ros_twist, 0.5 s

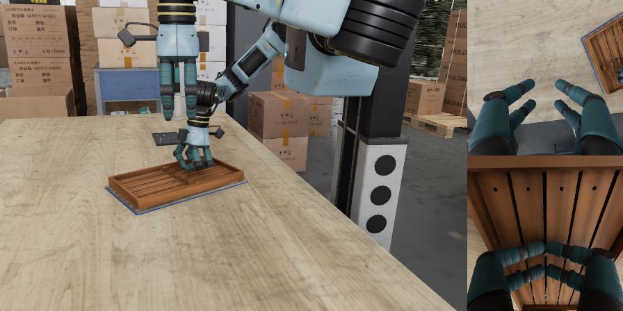R 380 -25 19, 15 9 -98, -54 84 -1, 0, tips 19 -8 108, 19 8 108, -19 8 109, -19 -8 109. L 393 338 276, 0 0 -100, 0 -100 0, 29, tips 19 22 130, 19 -23 131, -19 -23 131, -19 23 131. Base. Camera 371 980 411, -10 -94 -32, -99 10 2

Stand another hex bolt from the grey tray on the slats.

right_twist: {linear: {x: 0.000, y: 0.000, z: 0.007}, angular: {x: 0.00, y: 0.00, z: 0.00}}
right_gripper: {position: 0.009}
right_thumb: {thumb_x: 0.000, thumb_y: -0.004, thumb_z: 0.002}
right_index: {index_x: 0.000, index_y: 0.003, index_z: 0.002}
right_middle: {middle_x: 0.000, middle_y: 0.002, middle_z: 0.000}
right_ring: {ring_x: 0.000, ring_y: -0.002, ring_z: 0.000}
left_twist: {linear: {x: 0.000, y: 0.000, z: 0.000}, angular: {x: 0.00, y: 0.00, z: 0.00}}
left_gripper: {position: 0.029}
left_thumb: {thumb_x: 0.000, thumb_y: 0.000, thumb_z: 0.000}
left_index: {index_x: 0.000, index_y: 0.000, index_z: 0.000}
left_middle: {middle_x: 0.000, middle_y: 0.000, middle_z: 0.000}
left_ring: {ring_x: 0.000, ring_y: 0.000, ring_z: 0.000}
cmd_vel: {linear: {x: 0.000, y: 0.000}, angular: {z: 0.000}}
